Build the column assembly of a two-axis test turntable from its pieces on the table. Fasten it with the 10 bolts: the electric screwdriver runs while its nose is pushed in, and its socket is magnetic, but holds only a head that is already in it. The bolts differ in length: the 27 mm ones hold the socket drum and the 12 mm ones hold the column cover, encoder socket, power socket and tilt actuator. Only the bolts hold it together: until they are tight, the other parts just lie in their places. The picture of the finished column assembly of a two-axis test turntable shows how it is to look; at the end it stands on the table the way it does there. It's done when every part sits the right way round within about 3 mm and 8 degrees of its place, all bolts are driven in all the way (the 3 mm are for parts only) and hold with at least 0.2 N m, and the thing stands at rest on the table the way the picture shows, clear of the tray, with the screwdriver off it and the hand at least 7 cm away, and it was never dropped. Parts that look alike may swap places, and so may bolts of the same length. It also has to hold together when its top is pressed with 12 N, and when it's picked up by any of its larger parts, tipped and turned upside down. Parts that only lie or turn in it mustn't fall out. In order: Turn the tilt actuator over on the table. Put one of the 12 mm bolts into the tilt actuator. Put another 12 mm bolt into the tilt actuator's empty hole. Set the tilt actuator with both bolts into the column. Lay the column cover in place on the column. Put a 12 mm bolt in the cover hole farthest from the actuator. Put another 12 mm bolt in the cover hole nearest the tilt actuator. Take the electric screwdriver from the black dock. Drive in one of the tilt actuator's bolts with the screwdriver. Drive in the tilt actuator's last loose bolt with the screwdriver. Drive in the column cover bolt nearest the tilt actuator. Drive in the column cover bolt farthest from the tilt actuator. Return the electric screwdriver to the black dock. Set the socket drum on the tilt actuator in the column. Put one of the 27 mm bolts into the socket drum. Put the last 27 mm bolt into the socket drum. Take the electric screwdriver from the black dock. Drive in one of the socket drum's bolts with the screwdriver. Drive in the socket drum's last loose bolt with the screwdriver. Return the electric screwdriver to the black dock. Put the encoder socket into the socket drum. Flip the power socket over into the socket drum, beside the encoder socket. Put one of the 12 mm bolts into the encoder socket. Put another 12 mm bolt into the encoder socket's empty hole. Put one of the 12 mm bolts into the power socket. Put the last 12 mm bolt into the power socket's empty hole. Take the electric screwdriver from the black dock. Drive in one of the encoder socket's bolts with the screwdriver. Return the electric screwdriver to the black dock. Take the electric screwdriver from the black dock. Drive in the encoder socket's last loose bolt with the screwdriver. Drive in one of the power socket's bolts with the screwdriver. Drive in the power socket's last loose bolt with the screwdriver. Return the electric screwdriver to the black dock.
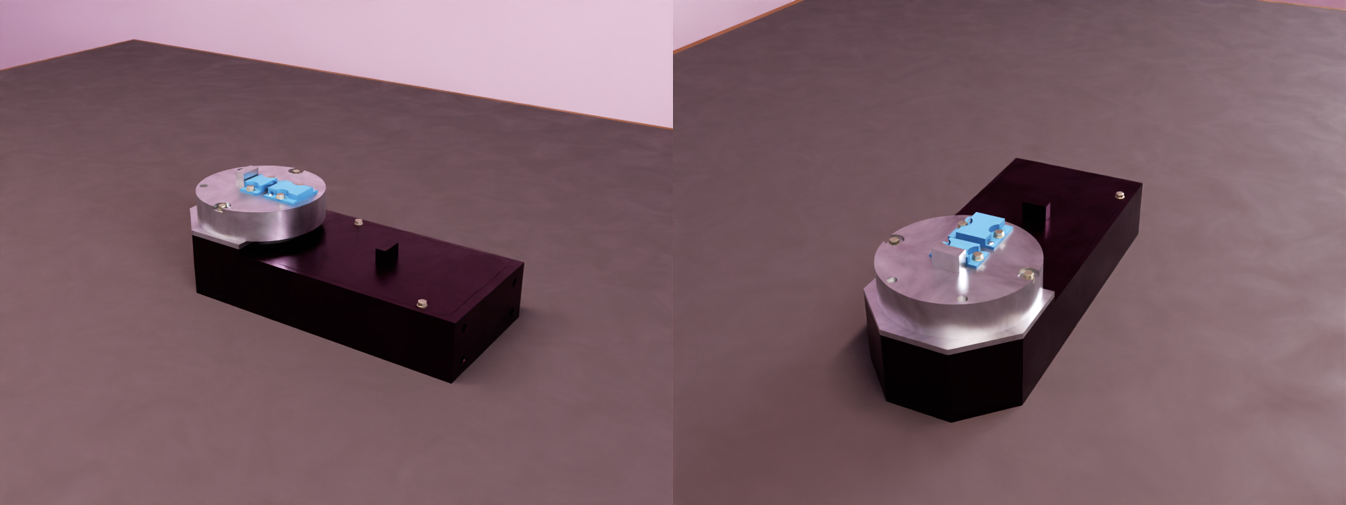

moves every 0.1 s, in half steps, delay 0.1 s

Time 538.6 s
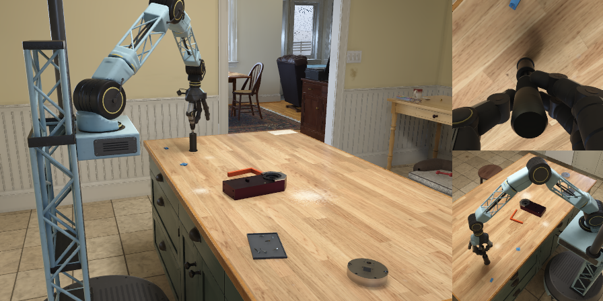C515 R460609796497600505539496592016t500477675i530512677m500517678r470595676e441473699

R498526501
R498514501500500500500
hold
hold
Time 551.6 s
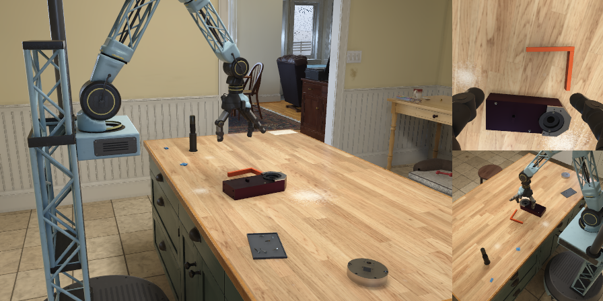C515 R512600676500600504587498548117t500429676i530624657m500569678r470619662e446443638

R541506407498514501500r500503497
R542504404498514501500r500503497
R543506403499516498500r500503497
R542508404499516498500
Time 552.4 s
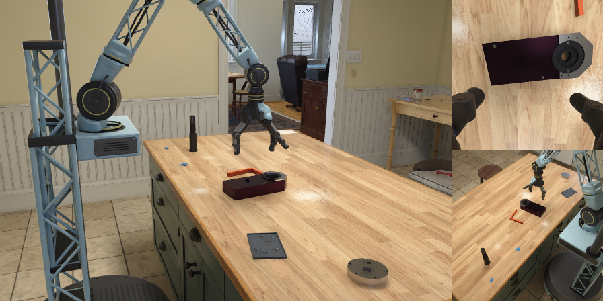C515 R530603635500600503596499529117t500429676i530624657m500569678r470615665e455446624

R541506407499514498500
R544510407498514501500r500505496
R544510407498514501500r500505496
R541508407499514498500r500505496
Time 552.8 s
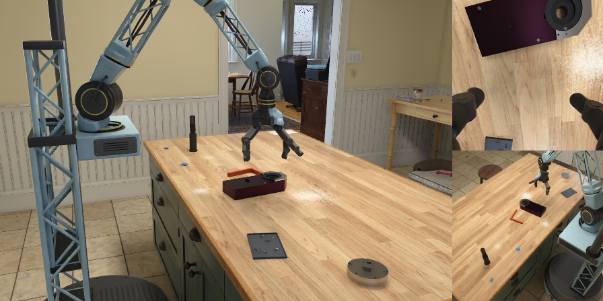C515 R539605616501600502598499518117t500429676i530624657m500569678r470619662e461450616

R537506404499516498500r500504496
R537506404499516498500r500503497
R541508407498514501500
R541508407498514501500
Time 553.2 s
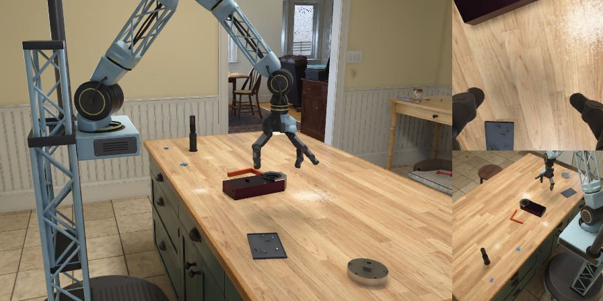C515 R547606596501600502600499507117t500429676i530624657m500569678r470623658e467454608

R541508407499514498500
R540506405499516498500
R539506408499516498500
R540510409499514498500
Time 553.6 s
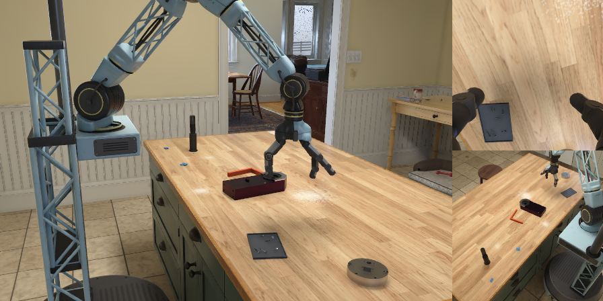C515 R556608576500600501600500496117t500429676i530624657m500569678r470624657e474461600

R540510409497514499500
R540510409498514501500
R540510409500516500500
R541510407499516498500
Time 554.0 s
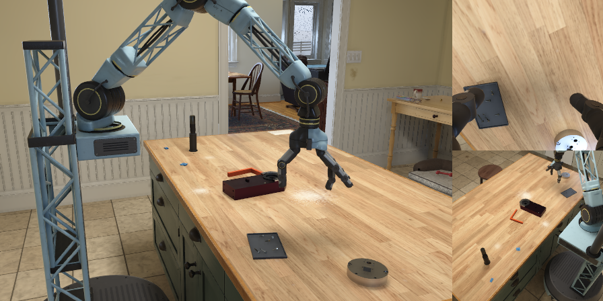C515 R564610557500600501599500485117t500429676i530624657m500570678r470624657e481469592

R540510405499514498500
R543508405499514498500
R542508404499514498500
R540508405497514499500
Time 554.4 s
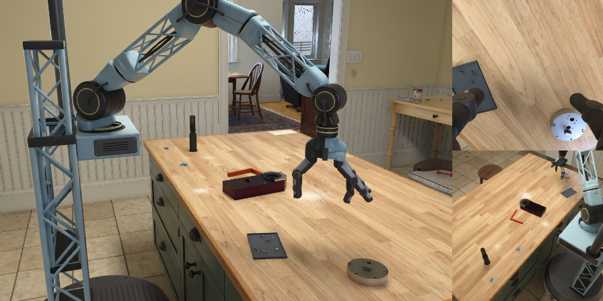C515 R573612537500600501597500475117t500429676i530624657m500570678r470624657e487481582

R539510408497514499500
R539510408499516498500
R541508407499516498500
R541508407499514498500
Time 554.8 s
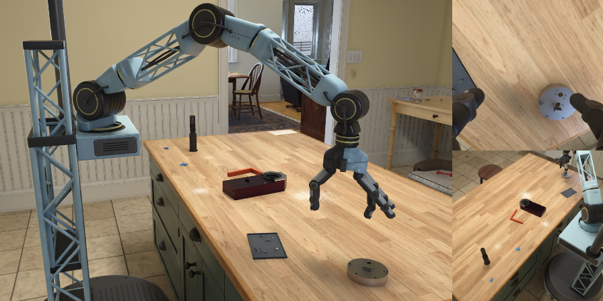C515 R582613517499600500593501464117t500429676i530624657m500570678r470624657e493496572

R540510416499514498500
R533510423499512498500
R528506438499510498500
R519504458
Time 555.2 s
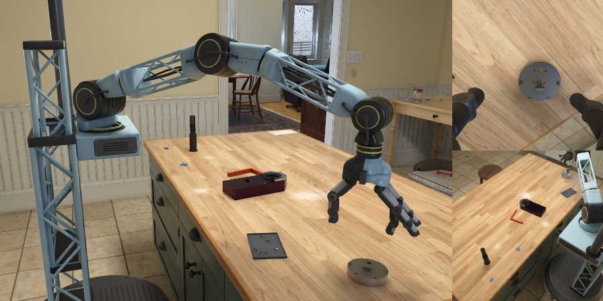C515 R590615499499600500589501455117t500429676i530624657m500570678r470624657e497517561

R511502477499504498500
R505500490
hold
hold
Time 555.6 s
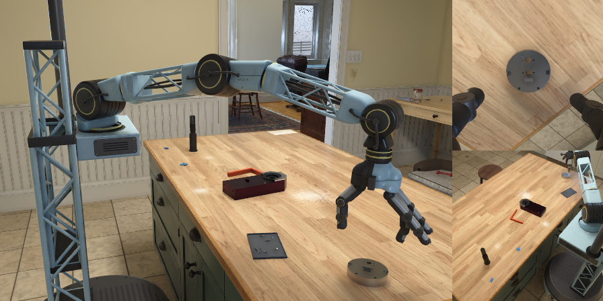C515 R592616492500600500587500452117t500429676i530624657m500570678r470624657e498528556

hold
hold
hold
hold
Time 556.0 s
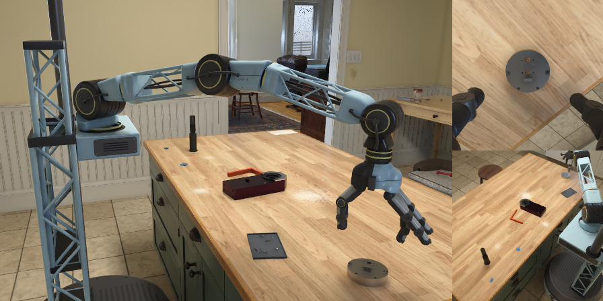C515 R592616492500600500588500452117t500429676i530624657m500570678r470624657e498528556

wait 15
R501504502500502500500
R501512502500508500500
R501524502500518500500
R503536501500526500500
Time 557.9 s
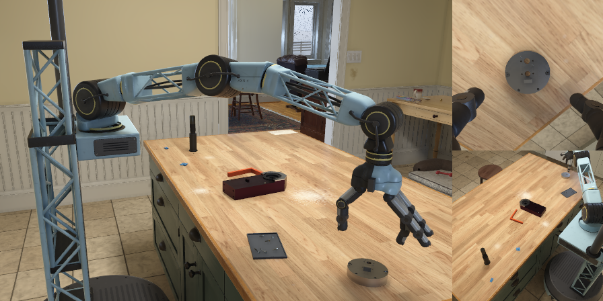C515 R593618493500600500585500448117t500429676i530624657m500570678r470624657e498529556

R503548501500534500500
R503558501500540500500
R504562502500538500500
R502566503500532500500
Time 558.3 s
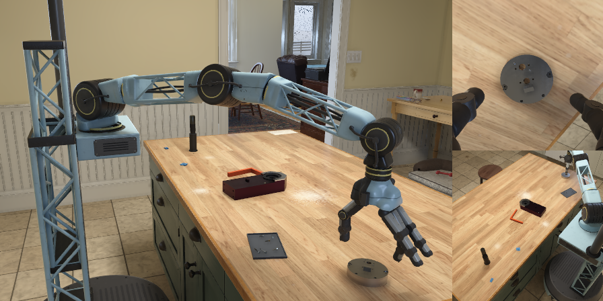C515 R593628493500600500569500428117t500429676i530624657m500570678r470624657e499535556

R501562502500522500500
R500554500500514500500
R502540499
R502530499
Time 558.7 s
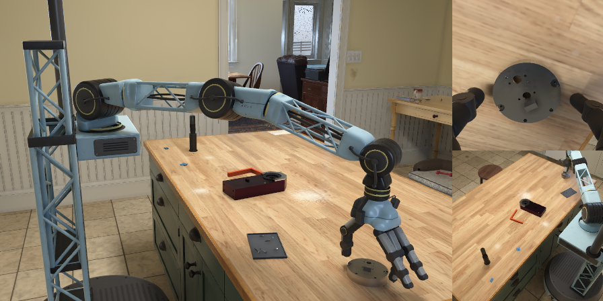C515 R594640493499600500558501418117t500429676i530624657m500570678r470624657e500545555

R500516500
hold
R500500500
hold
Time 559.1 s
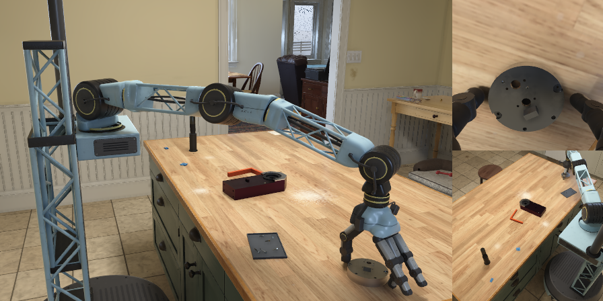C515 R594644493499600500558501418117t500429676i530624657m500570678r470624657e500549555

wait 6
Rt500503500m500498500
Rt500506500m500495500
Rt500509500m500491500
Rt500511500m500489500
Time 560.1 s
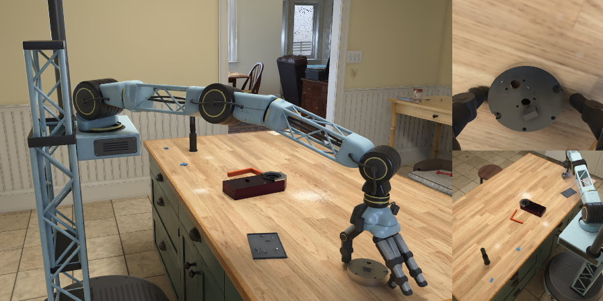C515 R594644493499600500558501418114t500430676i530624657m500568678r470624657e500549555

Rm500488500
Rt500500501m500488500
Rt500493500m500495500
Rt500499501i500499500r500499501
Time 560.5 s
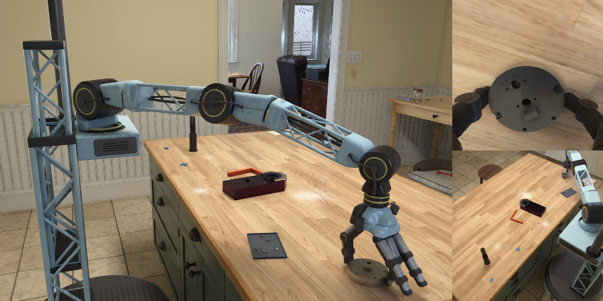C515 R594644493499600500558501418097t500437676i530624657m500557678r470624657e500549555

Rt500505501i500496503m500490500r500493506
Rt500510500i500492507m500485499
R500498500t500509500i500492506r500492506
Rt500512499i500494505m500482498r500492506
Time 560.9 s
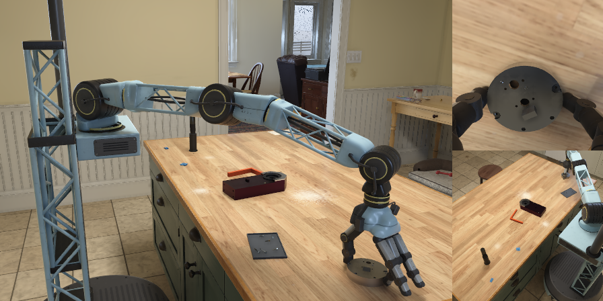C515 R594644493499600500558501418095t500436677i530617664m500555678r470620661e500549555

Rt500512500i500494504r500492506
Ri500493505r500492505
Rr500492505
Ri500495503r500492505
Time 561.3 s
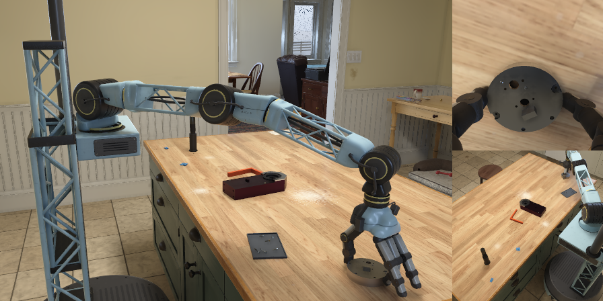C515 R594644493499600500558500418094t500436676i530610669m500554678r470611668e500549555

Ri500499500r500492505
Rr500492505
Ri500498501r500493503
Ri500495503
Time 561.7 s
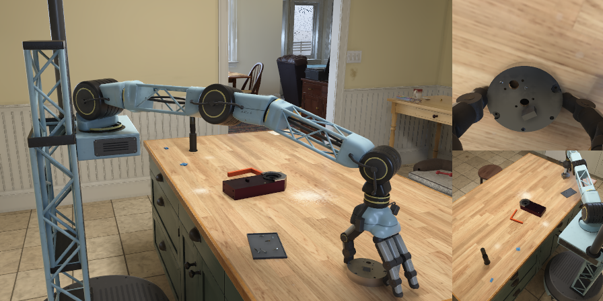C515 R594644493499600500558500418094t500436676i530606671m500554678r470601673e500549555

R498496501i500494503r500497501
R498492501r500497501
R500486500i500497501
R500480500i500496502
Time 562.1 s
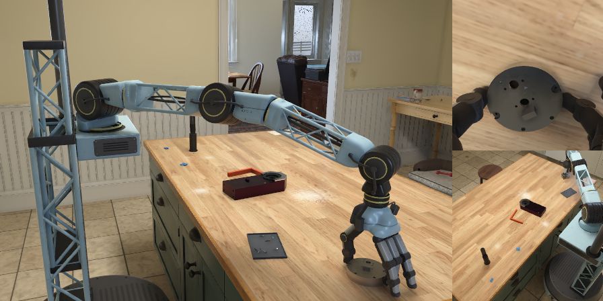C515 R594643493499600500558501418094t500436676i530600674m500554678r470596675e500548555

R497476499i500496502
R498478501i500496502
R498484501
R498490501
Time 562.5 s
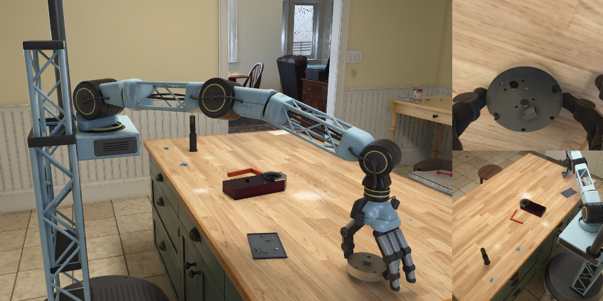C515 R593639493500600500558500418094t500437676i530596676m500554678r470594676e500545555

Ri500499500
R500496500
hold
hold
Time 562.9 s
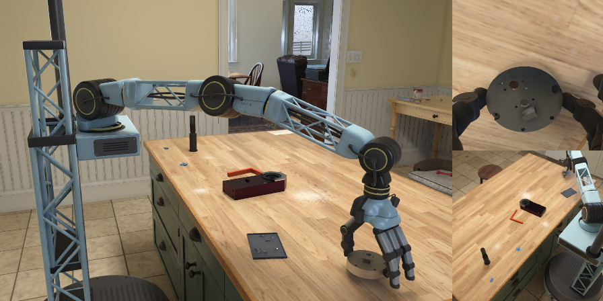C515 R593638493499600500558500418094t500437676i530595676m500554678r470594676e500544555

hold
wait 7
R499496503
R497492507500498500500
R496484512500496500500
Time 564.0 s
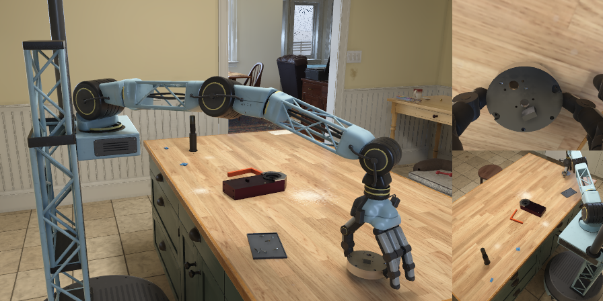C515 R593638493499600500558501418094t500437676i530595676m500554678r470594676e500544555

R491480527500490500500
R487478543498482501500
R485480563498474501500
R482484574500468500500
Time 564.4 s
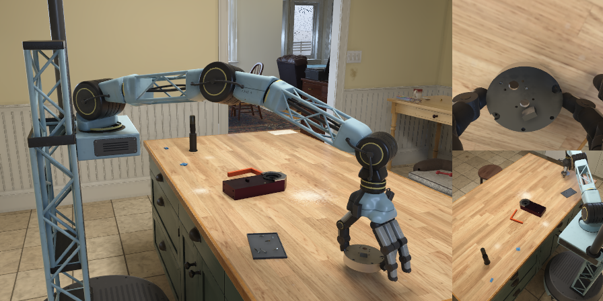C515 R592635498499600500564500423094t500437676i530595676m500554678r470594676e501531560

R478490582500464500500
R474490584500464500500
R475490586498464501500
R477490585501464502500
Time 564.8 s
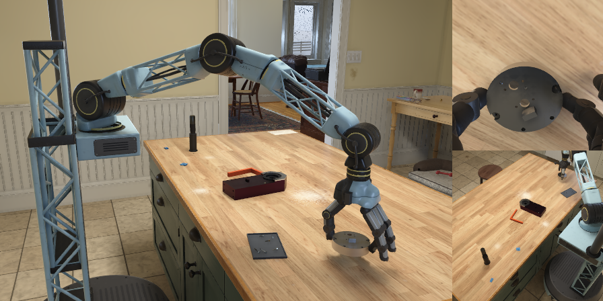C515 R587633515500600499581499441094t500437676i530595676m500554678r470594676e500512570

R476490583501464502500
R476490583501464502500
R474492584500464500500
R475494586500464500500
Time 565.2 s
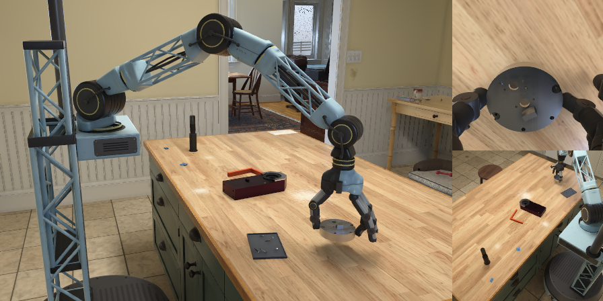C515 R582632532500600499594499465094t500437676i530595676m500554678r470594676e497499578

R476492583499466503500
R478490582499464503500
R477492585501464502500
R473494582500464500500
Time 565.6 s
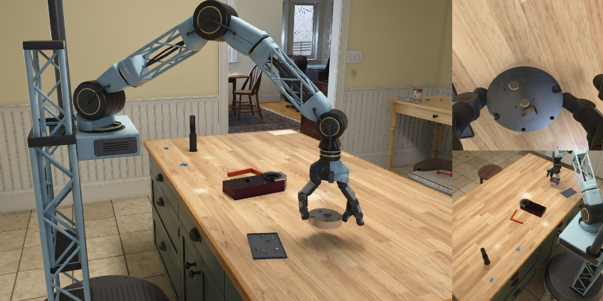C515 R578631550500600498600499491094t500437676i530595676m500554678r470594676e494489585

R474496584500464500500
R476494587501464502500
R475494586501464502500
R477492585500464500500
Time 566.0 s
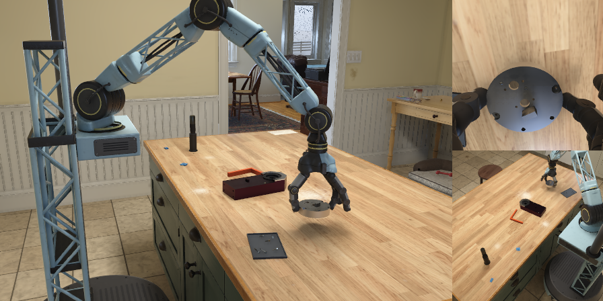C515 R572630568501600498598499518094t500437676i530595676m500554678r470594676e490482591

R475494586500464500500
R478494586500466500500
R477494585501464502500
R476490583500464500500
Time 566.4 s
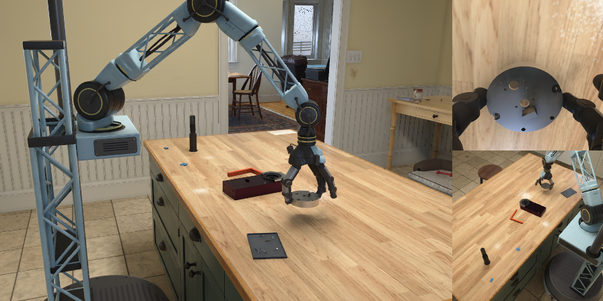C515 R567629586502600498590499543094t500437676i530595676m500554678r470594676e488476598

R476488583500464500500
R475490586501464502500
R476492583501464502500
R475496581500464500500
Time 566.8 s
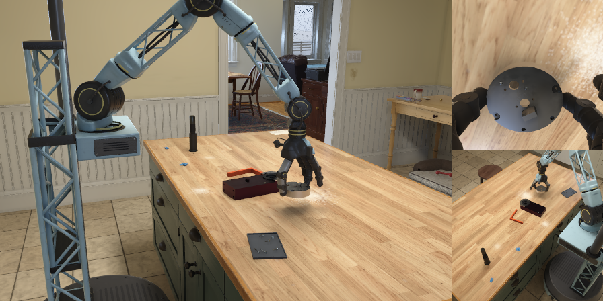C515 R562628603502600499575499566094t500437676i530595676m500554678r470594676e485471603

R475494581500466500500
R477492585500466500500
R476492583500464500500
R475492586503464501500
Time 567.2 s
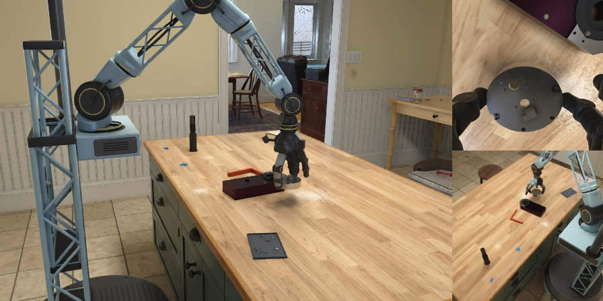C515 R557627621503600499556499583094t500437676i530595676m500554678r470594676e483468610

R476494583503464501500
R478494582500464500500
R475498581500464500500
R477498580500466500500
